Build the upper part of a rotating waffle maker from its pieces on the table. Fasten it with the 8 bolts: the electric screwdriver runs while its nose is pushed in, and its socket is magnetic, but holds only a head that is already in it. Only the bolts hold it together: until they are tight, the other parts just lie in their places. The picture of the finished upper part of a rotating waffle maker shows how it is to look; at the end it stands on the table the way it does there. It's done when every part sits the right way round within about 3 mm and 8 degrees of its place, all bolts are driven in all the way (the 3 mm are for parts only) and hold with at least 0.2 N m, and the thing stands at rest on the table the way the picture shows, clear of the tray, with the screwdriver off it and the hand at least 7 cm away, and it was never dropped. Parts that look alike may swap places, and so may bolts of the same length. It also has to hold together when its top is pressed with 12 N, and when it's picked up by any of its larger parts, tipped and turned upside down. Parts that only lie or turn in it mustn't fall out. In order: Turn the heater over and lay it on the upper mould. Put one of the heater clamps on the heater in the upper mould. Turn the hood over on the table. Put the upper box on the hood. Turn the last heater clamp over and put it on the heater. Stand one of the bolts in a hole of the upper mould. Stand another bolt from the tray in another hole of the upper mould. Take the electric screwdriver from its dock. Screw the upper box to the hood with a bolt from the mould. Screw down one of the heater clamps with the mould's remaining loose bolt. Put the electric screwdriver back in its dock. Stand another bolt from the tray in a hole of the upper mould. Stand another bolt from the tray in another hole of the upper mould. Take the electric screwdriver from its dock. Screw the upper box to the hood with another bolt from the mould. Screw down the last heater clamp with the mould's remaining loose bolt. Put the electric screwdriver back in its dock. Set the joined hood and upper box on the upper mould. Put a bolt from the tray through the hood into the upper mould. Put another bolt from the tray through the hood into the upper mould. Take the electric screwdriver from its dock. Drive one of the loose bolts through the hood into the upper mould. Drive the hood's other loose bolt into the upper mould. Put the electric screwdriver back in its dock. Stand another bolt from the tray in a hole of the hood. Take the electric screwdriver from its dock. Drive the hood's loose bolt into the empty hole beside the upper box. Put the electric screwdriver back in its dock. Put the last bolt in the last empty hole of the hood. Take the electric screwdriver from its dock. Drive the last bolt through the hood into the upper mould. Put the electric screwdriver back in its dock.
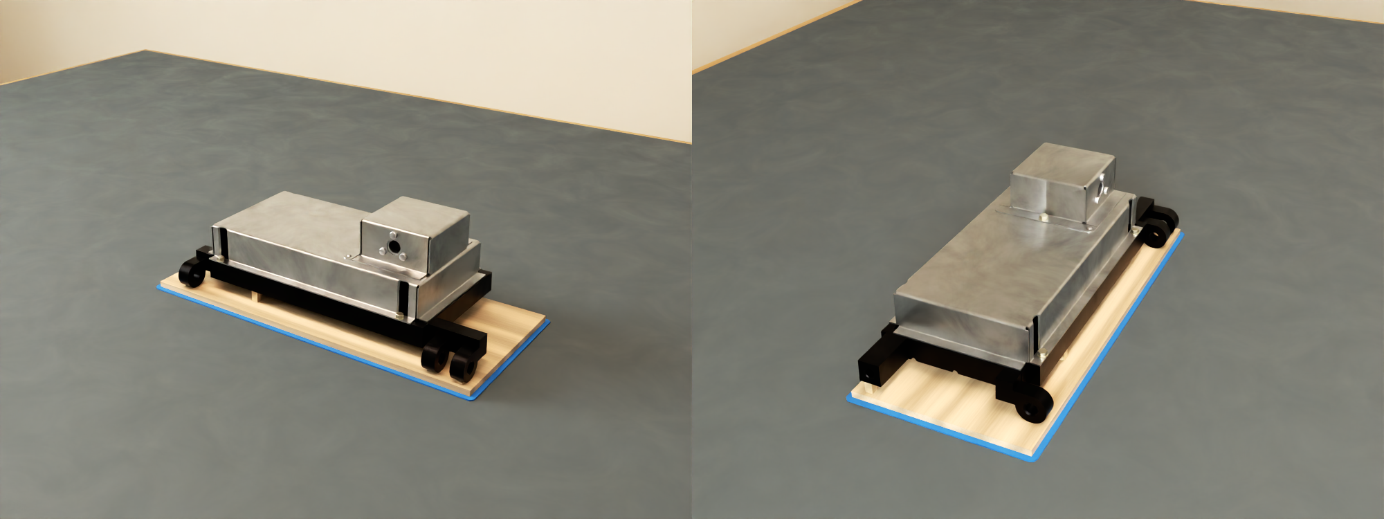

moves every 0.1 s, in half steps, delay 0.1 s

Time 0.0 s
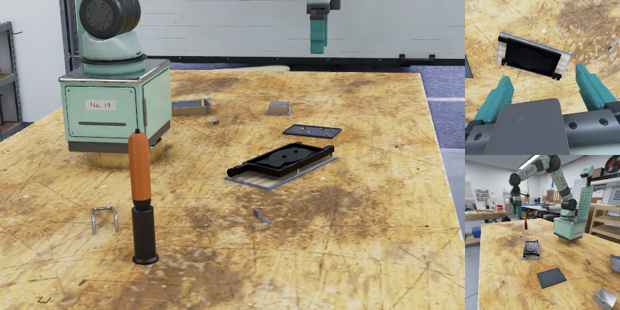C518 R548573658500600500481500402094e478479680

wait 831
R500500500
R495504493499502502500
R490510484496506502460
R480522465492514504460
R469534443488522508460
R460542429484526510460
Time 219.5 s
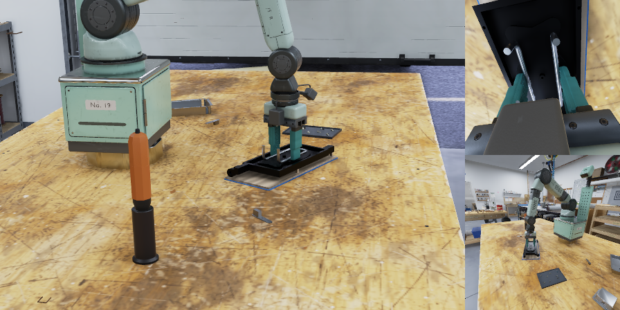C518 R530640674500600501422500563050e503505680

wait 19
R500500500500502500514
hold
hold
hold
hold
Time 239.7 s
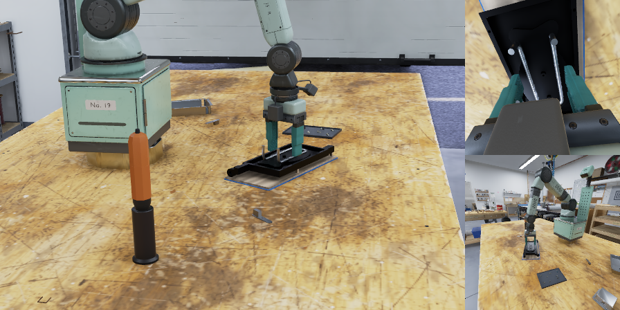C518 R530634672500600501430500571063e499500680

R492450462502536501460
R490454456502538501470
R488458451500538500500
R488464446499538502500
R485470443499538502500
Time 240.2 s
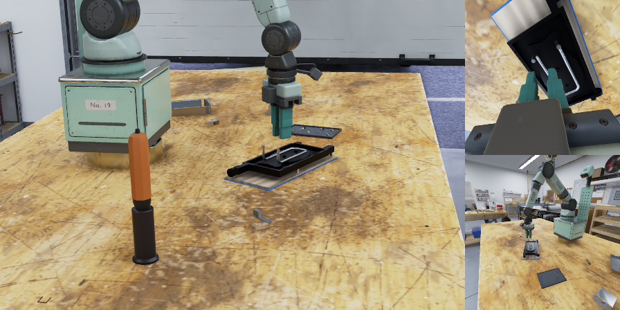C518 R527622660500600501457499590018e492492678

R483472439500538500500
R481476438500538500500
R484484438500536500500
R484490435499536502500
R484492435499538502500e493504471
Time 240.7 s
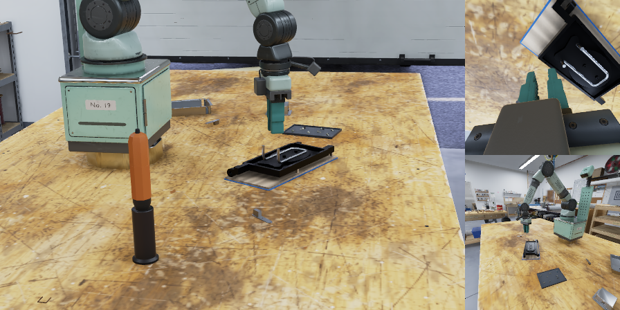C518 R522617645500600501487499599018e488490672

R482496434500538500500
R482500436500538500500
R484504435500538500500
R484510435497536500500
R482514434499538502500
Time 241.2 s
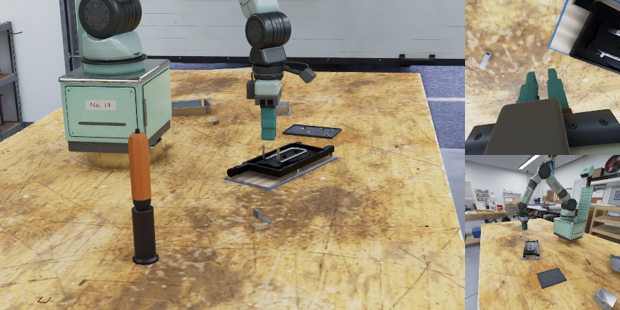C518 R518617628500600501522499598018e487493664

R484518438500538500500
R482524436498538499500
R484528438498538499500
R487534440500538500500
R489538447500536500500
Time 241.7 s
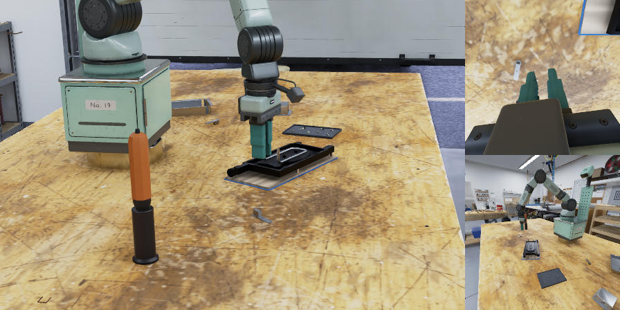C518 R513624610500600500557500582018e490501655

R490544453500536500500
R489548457499538502500
R491552467499534502500
R495554475498526499500
R497546482498518499500
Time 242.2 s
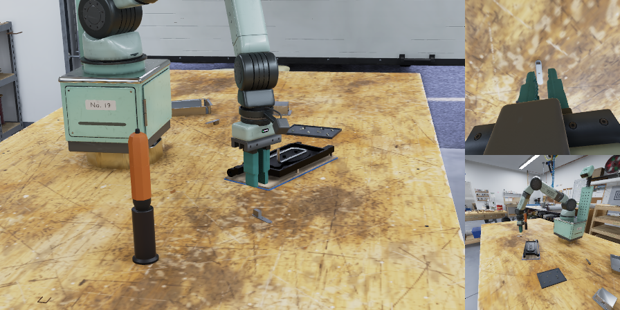C518 R511636600500600500579500562018e493514648

R499534492
R500520497500504500500
hold
R500502500
hold
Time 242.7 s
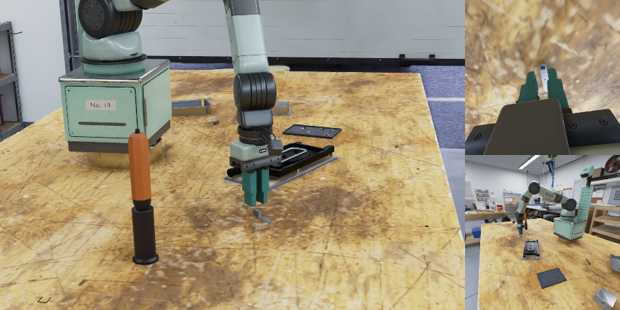C518 R510641599500600500582500558018e494518646

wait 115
R500504500
R500510500
R502516501
R503520500
R503518500
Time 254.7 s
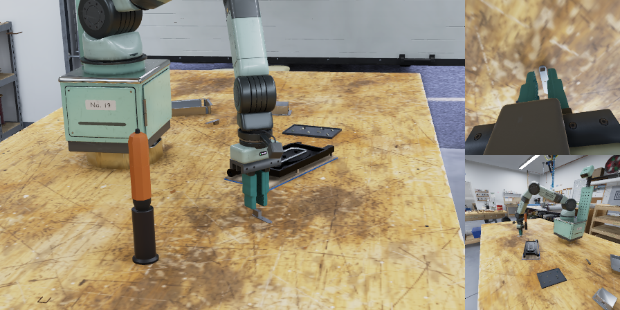C518 R510644599500600500582500558018e495520645

R500514500e496506489
R500510500
R500510500
R499508502
R500506500
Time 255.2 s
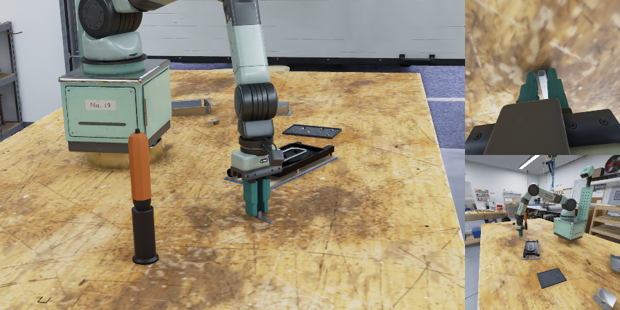C518 R511647599500600500582500558018e494522643

R500502500
hold
R500500500500500500482
hold
hold
